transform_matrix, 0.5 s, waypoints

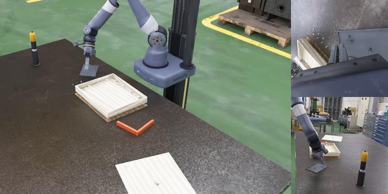R 429 -214 44, 41 35 -85, -51 -68 -52, 6. Base. Camera 1514 1369 1062, -60 -59 -54, -73 68 5
matrix: 0.760 -0.507 0.406 0.429 -0.642 -0.684 0.346 -0.214 0.102 -0.524 -0.846 0.044; gripper: 0.006
base: 0.000 0.000 0.000

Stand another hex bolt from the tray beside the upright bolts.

matrix: 0.951 -0.006 0.308 0.450 -0.098 -0.954 0.284 -0.190 0.292 -0.301 -0.908 0.042; gripper: 0.004
